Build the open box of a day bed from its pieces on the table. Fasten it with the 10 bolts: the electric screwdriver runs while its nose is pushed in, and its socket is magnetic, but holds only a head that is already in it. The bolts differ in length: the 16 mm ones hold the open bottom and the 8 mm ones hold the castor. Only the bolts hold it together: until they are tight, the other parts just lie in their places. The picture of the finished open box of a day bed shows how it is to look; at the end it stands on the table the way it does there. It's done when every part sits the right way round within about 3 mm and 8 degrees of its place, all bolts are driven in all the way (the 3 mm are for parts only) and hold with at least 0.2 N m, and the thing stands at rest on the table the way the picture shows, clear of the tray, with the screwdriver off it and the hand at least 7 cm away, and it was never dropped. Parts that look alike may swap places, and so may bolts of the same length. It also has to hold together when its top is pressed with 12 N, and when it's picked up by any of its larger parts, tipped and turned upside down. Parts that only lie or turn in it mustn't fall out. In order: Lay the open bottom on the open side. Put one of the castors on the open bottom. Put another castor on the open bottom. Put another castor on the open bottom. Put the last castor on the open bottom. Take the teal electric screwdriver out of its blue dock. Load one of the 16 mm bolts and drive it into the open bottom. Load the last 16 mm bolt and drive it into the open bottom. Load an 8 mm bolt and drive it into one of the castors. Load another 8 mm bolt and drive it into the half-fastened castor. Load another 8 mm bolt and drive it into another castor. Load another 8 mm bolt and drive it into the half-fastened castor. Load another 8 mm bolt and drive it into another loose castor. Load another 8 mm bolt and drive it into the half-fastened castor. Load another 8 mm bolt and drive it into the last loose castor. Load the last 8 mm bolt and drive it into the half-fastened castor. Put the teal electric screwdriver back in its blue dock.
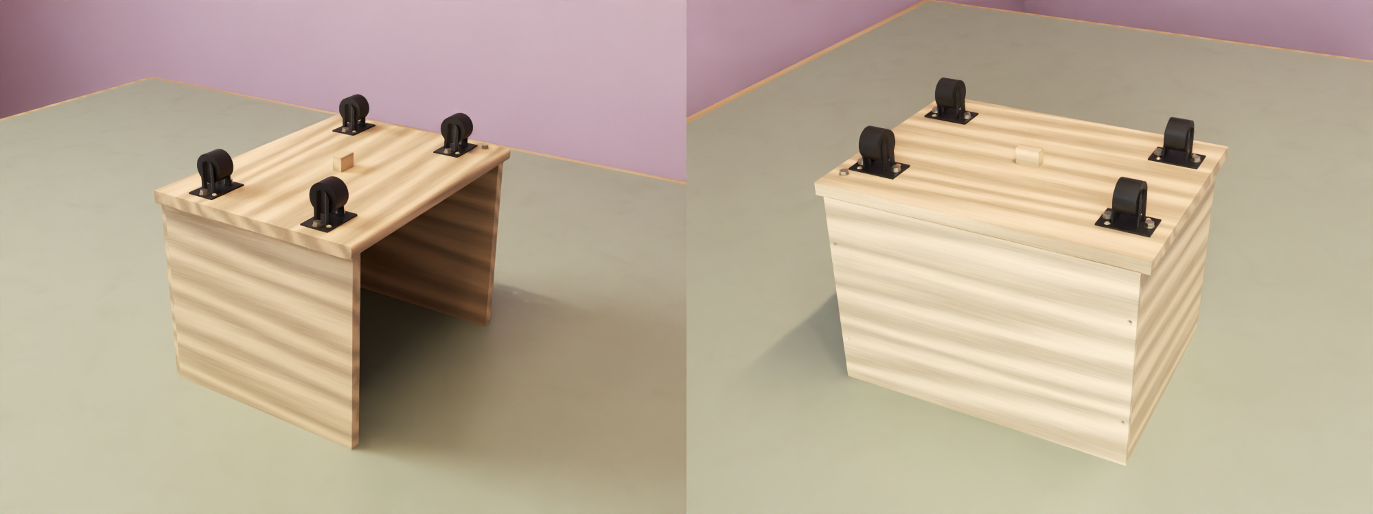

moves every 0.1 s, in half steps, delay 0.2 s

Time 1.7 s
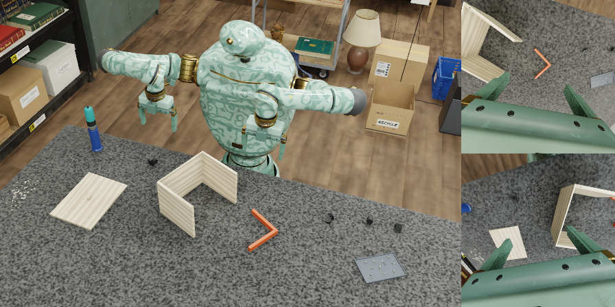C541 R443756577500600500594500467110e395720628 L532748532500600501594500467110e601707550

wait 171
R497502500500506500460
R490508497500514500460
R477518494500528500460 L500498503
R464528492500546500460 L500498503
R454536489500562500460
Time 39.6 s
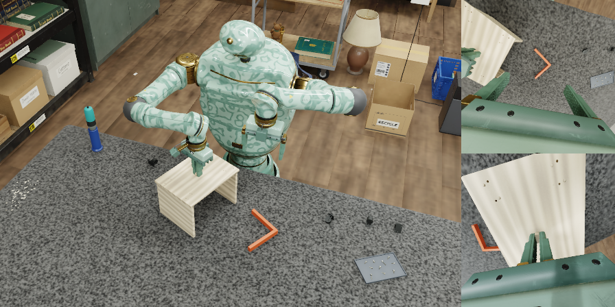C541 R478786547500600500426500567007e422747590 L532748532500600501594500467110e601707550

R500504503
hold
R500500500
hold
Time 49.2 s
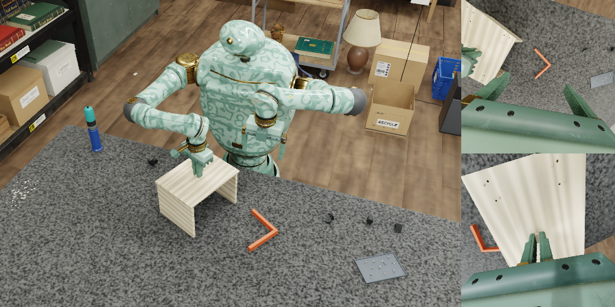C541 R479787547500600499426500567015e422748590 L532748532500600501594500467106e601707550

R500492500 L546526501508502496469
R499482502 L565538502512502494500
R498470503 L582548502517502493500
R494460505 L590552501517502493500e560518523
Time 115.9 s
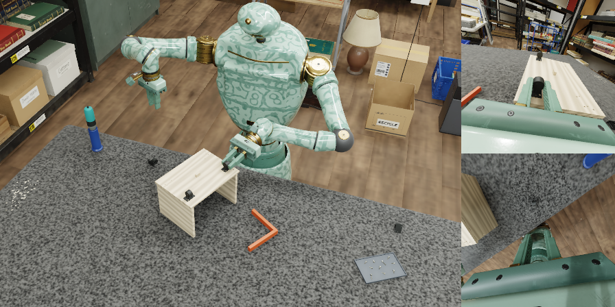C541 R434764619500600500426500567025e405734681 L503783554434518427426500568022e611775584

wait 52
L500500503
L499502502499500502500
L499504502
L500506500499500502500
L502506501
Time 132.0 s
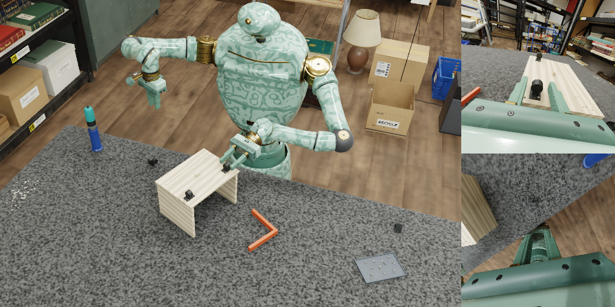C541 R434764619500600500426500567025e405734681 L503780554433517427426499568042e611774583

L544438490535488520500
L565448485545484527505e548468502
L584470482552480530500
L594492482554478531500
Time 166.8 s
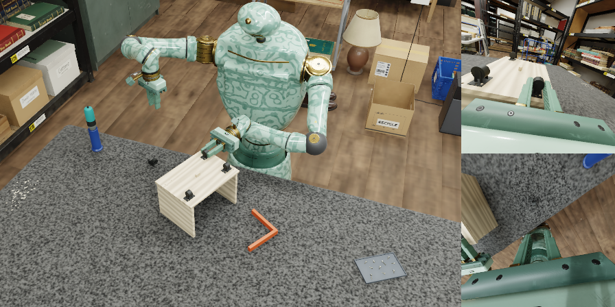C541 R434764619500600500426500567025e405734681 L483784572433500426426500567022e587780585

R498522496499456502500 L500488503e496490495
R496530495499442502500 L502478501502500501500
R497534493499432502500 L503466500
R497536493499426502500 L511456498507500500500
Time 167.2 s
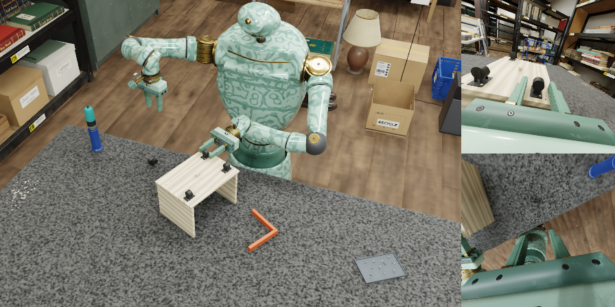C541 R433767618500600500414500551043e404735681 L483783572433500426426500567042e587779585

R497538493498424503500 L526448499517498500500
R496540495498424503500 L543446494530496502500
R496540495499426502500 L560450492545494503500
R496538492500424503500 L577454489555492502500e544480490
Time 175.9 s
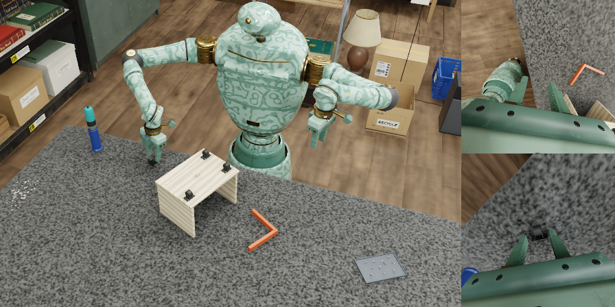C541 R428823609494600494573500432043e405748676 L584765565500600500433500425042e645734595

R500524503
R500520500
R500514500
hold
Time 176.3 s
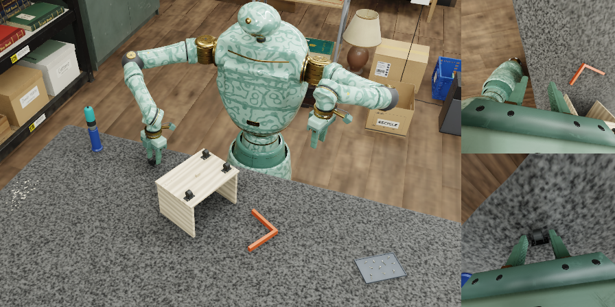C541 R428827609494600494573500432043e405750676 L584765565500600500433500425042e645734595

hold
R502500501500500500460
R502500501500500500460
R500498500500500500476
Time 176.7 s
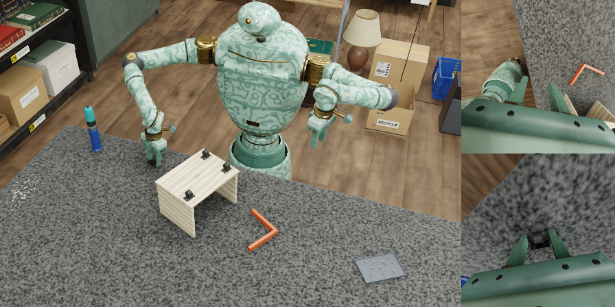C541 R428829609494600494573500432039e405750675 L584765565500600500433500425042e645734595

R500498500
hold
hold
hold
hold
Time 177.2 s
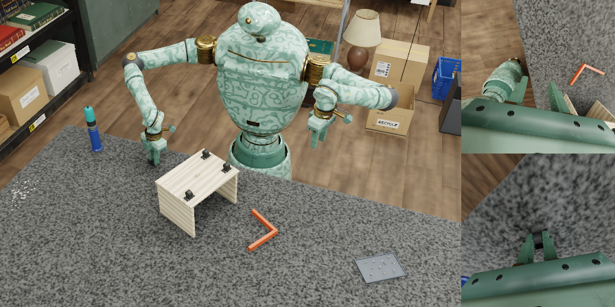C541 R428829609494600494573500432017e405750675 L584765565500600500433500425042e645734595

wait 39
R500496500
R500488500
R501472498498500499500
R505458494497504498500
R510446483493512490500
R516438464485522479500
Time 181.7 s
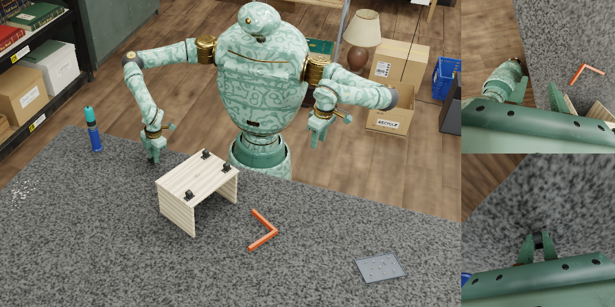C541 R429824608495600493573499431017e405749676 L584765565500600500433500425042e645734595

R521434446482534467500
R526434430477544456500
R530434421475550450500
R530434418475550445500
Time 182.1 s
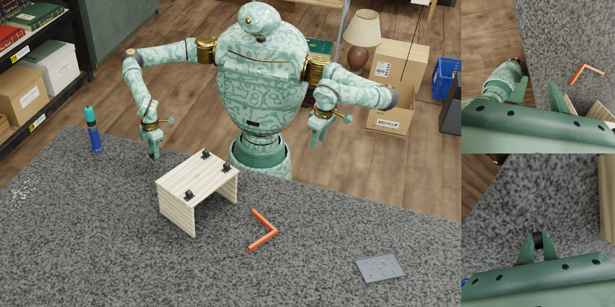C541 R433810598513597480552476418017e405747677 L584765565500600500433500425042e645734595

R531432416480548439500
R531432419484546437500
R530432418488544435500
R528430417490540431500
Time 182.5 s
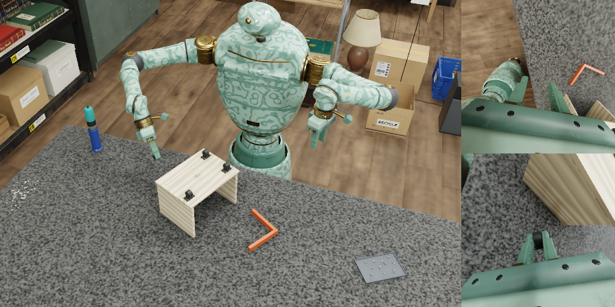C541 R439798583537584460512453412017e405750676 L584765565500600500433500425042e645734595

R529430415494536427500
R530432413498532424500
R530438411500526424500
R531448409502522422500e538542434
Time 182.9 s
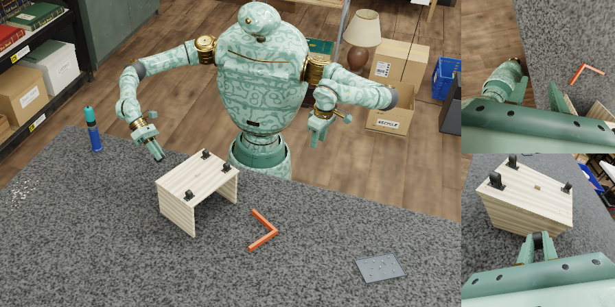C541 R446782563562553442459459419017e409757666 L584765565500600500433500425042e645734595

R530466413504518426500 Le502494501
R527484421505512435500
R520504438503508451500e556538442
R515520459501504468500
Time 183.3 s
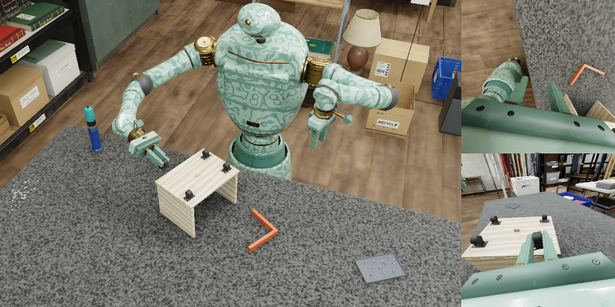C541 R452774545573519435435490424017e418767652 L584765565500600500434500425042e646734595

R511530478500504483500
R505536489
R501530496
R502518501
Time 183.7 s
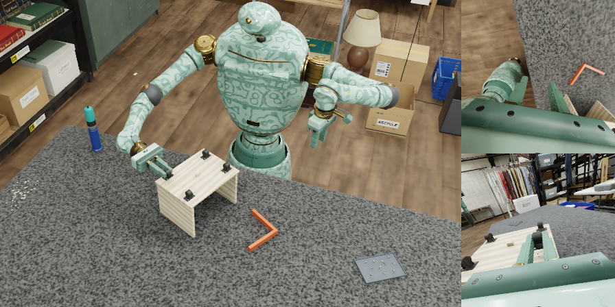C541 R454780539574508433433501426017e426771646 L584765565500600500433500425042e646733595

R503508502
R502504501
hold
hold
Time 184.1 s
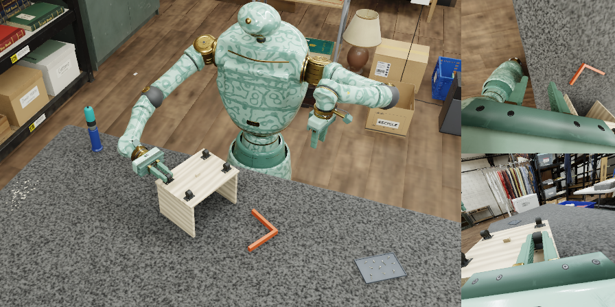C541 R454782538574508433433501426017e427772646 L584765565500600500433500425042e646733595

hold
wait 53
R499500502
R499502502
R500504500
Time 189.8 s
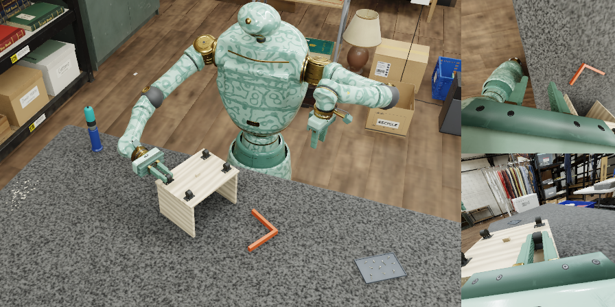C541 R454783538574508433433501426017e427772646 L584765565500600500433500425042e646733595

R500504500
R500504500
hold
hold
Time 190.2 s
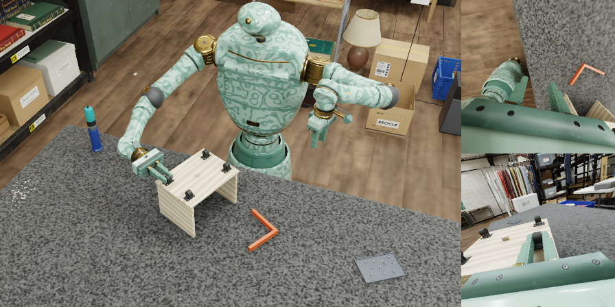C541 R454784538574508433433501426017e427773645 L584765565500600500433500425042e646733595

R500500503
hold
hold
hold
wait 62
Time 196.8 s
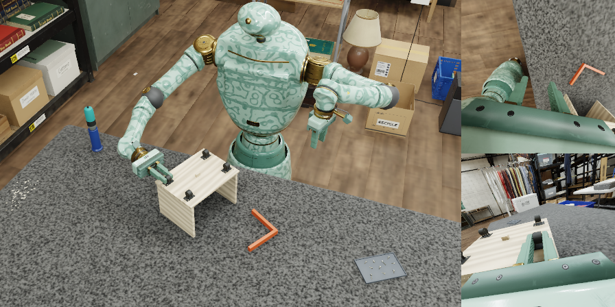C541 R454784538574508433433501426017e427773646 L584765565500600500433500425042e646733595

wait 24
R502500501502498501524
hold
R500498500500500500500
hold
R499496502
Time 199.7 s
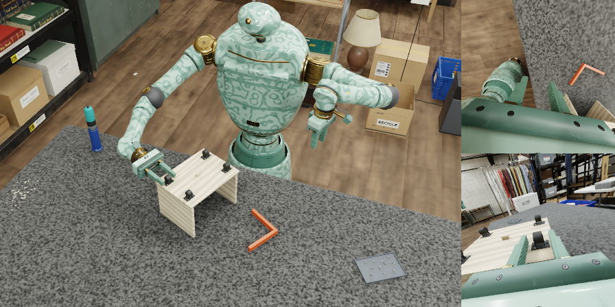C541 R454784538574509433433501426041e427773645 L584765565500600500433500425042e646733595

R499490502
R499480502
R496468505502500501500
R491460513505500504520
R476460527511500505500
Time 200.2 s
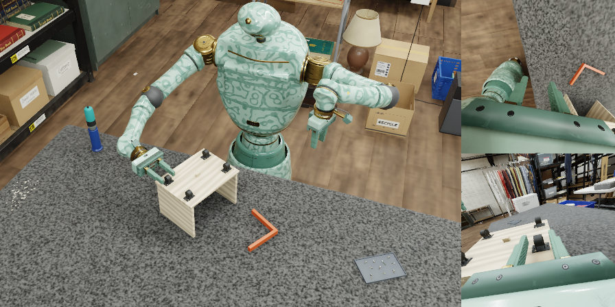C541 R453780539574509433433501426041e426771646 L584765565500600500433500425042e646733595

R461464541519498511500
R445476559528498515500
R436488572534498517500
R430494577538498520500
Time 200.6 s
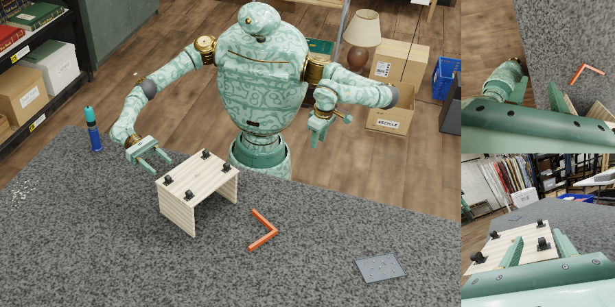C541 R446773547573524436433506426061e417763653 L584765565500600500433500425042e646733595

R427496581540498524500
R428498583540500524500
R428498583540502524500
R425496584539502525500
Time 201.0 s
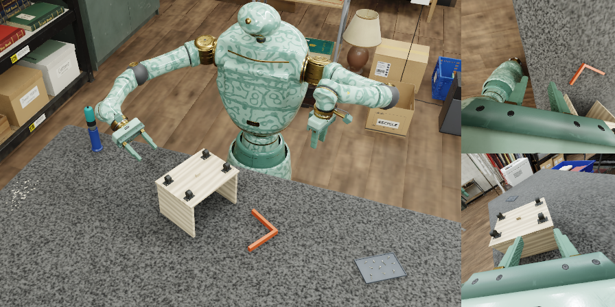C541 R431773563567551446431516429061e410751663 L584765565500600500434500425042e646733595

R423494583539502525500
R422494584539504525500
R424494586539504525500
R423494583537506527500
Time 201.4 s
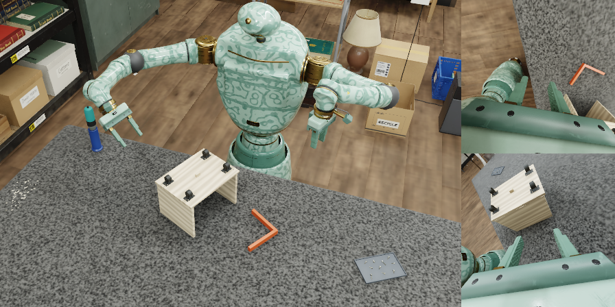C541 R414772580555574461426521437061e407741669 L584765565500600500434500425042e646733595

R422492582538506530500
R420492583538506530500
R421492586536506528500
R422492584535508530500
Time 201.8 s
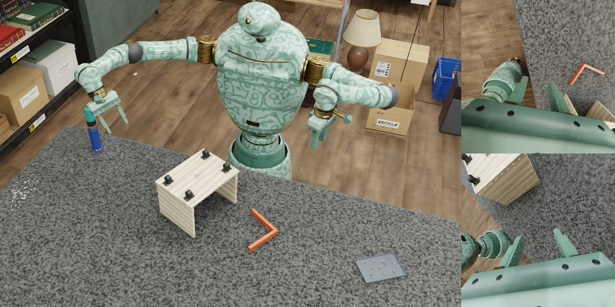C541 R398771597537591480418521446061e406733673 L584765565500600500433500425042e646733595

R421490586534508532500
R422488584534508532500
R421488586534508532500
R423490580531508532500
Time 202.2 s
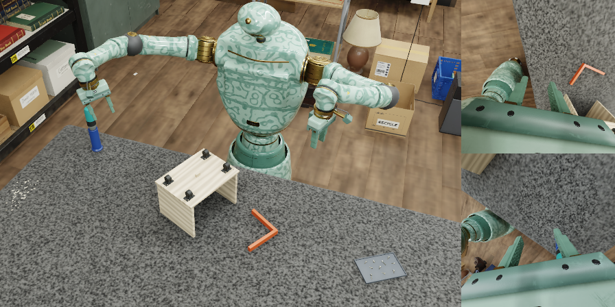C541 R381769615516599501411515456061e407727677 L584765565500600500433500425042e646733595

R429496575528508530500
R439510564523506526500
R452522549516504519500
R471532531510502510500
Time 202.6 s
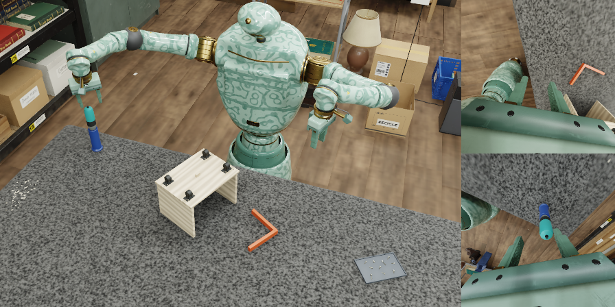C541 R367769630496598520407503464061e406724680 L584765565500600500433500425042e646733595

R486534517506500505500
R495526506
R499516502
R502508501
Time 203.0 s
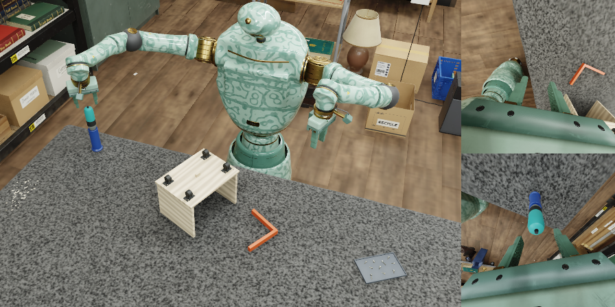C541 R363775635491596525407501464061e406727682 L584765565500600500433500425042e646733595

hold
hold
R500498500
hold
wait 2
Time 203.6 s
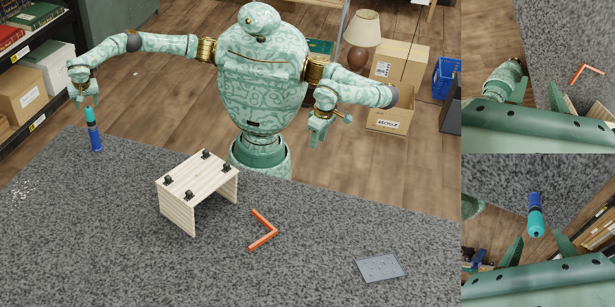C541 R363776635491596525407501464061e405728682 L584765565500600500433500425042e646733595

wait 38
R502506501
R502512501
R500522500
R500532500
R503540500
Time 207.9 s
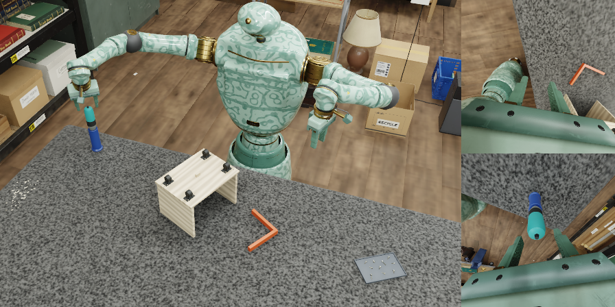C541 R363779634491596525407501464061e405729682 L584765565500600500433500425042e646733595

R503542500499500502500
R503540500
R502534501
R502524501
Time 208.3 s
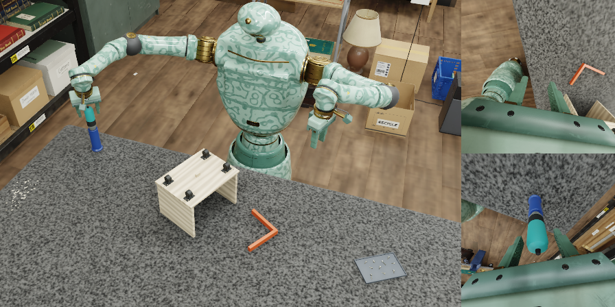C541 R363787634491596525407500464061e405732683 L584765565500600500433500425042e646733595

R502516501
hold
R500500500
R500498500498500499460
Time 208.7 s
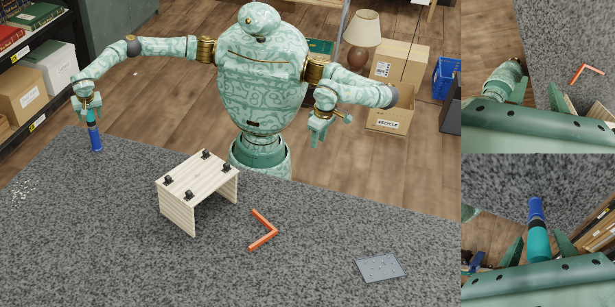C541 R363792634491596525407500464061e404735683 L584765565500600500433500425042e646733595

R500498500500500500460
R500500500500500500460
R502500501500500500463
hold
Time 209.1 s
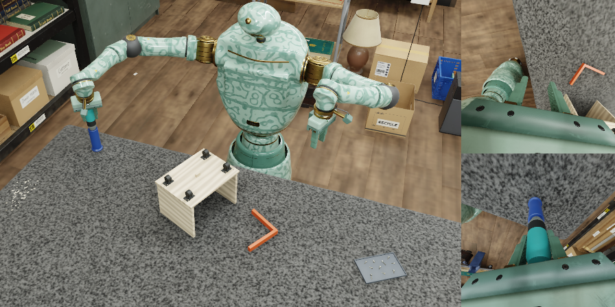C541 R363792634491597524407500464037e404735683 L584765565500600500433500425042e646733595

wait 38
R502498501
R502492501
R502482501
R502462501
R500446500
